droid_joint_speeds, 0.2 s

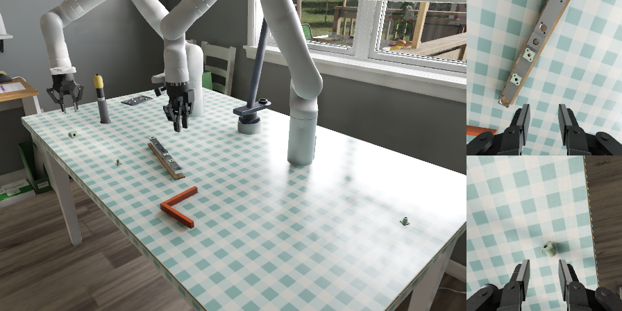R joints 0 40 15 81 -13 60 96, 597 -406 902, 1 3 -100, 97 -23 0, 34. L joints 41 25 4 105 -2 50 37, 385 71 912, -1 1 -100, -96 -29 0, 34. Camera 981 1032 1339, -59 -68 -44, -76 65 -1

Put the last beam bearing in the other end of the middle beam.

[-0.50, 0.12, -0.59, -0.16, 0.48, -0.05, 0.77, 0.60, 0.00, 0.00, 0.00, 0.00, 0.00, 0.00, 0.00, 0.61]
